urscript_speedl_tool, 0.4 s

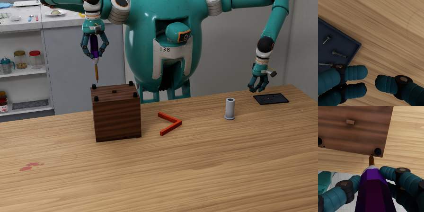R -266 558 1597, -1 100 1, -91 -1 -42, 21, tips 0 -18 145, 12 19 146, -12 20 146. L 454 822 1784, -9 100 2, -76 -5 -65, 8, tips 0 13 129, 12 -12 131, -12 -12 131. Base. Camera 1650, -1 45 89, 100 1 0

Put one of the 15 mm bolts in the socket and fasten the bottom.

speedl(in_tool([0.000, 0.000, 0.000, 0.00, 0.00, 0.00]), a=5) # right
rq_move(243) # right
set_thumb([0.000, 0.000, 0.000]) # right
set_index([0.000, 0.000, 0.000]) # right
set_middle([0.000, 0.000, 0.000]) # right
speedl(in_tool([0.049, -0.155, 0.077, 0.24, 0.13, -0.43]), a=5) # left
rq_move(238) # left
set_thumb([0.000, 0.000, 0.000]) # left
set_index([0.000, 0.000, 0.000]) # left
set_middle([0.000, 0.000, 0.000]) # left
set_base([0.000, 0.000, 0.000])
